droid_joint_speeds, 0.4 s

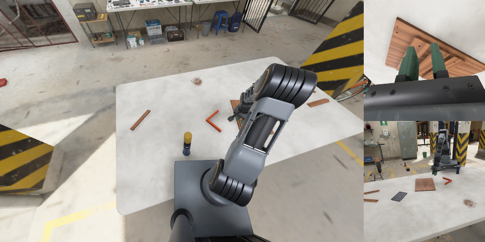R joints 27 33 111 -18 33 40, 436 -229 87, -3 -19 -98, 78 61 -14, 24. Torso joints 478. Base. Camera 10 164 733, 55 -2 -83, -3 -100 0

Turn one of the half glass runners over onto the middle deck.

[-0.33, -0.15, 0.23, -0.22, -0.02, -0.21, 0.75, 0.000, 0.000, 0.000, 0.000]
